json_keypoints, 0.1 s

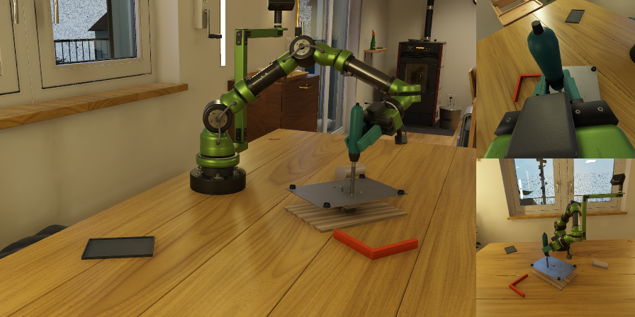R 429 -71 958, -41 -77 -49, -88 47 0, 30. Camera 716 -1305 1244, -43 87 -26, 90 45 1
{"arm": {"points": [477.9, 21.4, 1016.8, 451.3, -82.5, 957.4, 406.7, -59.0, 957.7]}}

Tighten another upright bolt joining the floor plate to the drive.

{"arm": {"points": [477.5, 20.1, 1016.0, 437.5, -77.0, 957.1, 419.8, -67.7, 957.2]}}
